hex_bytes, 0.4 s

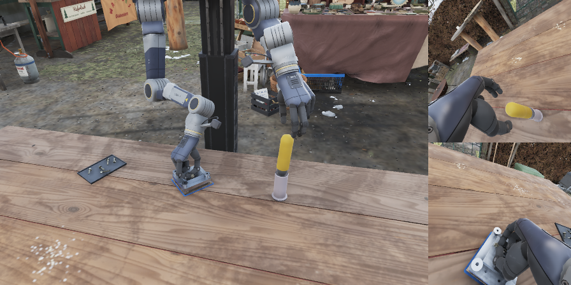R -101 628 779, 17 96 -20, -77 0 -64, 0, tips 18 39 104, 19 55 106, 7 44 67, -10 41 60, -21 40 54. L 190 406 712, 6 100 2, -26 -1 97, 60, tips 15 -9 124, 23 -85 125, 6 -84 125, -10 -40 66, -21 -39 60. Base. Camera 662, -2 54 84, 100 4 0

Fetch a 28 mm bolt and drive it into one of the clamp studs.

800800800800800800FFA7FF80D7FB7FC7F27FD80080E7E38018077ED7FB8117E28008008008008008005F1800800800800800800800800800800800800800800800800800800
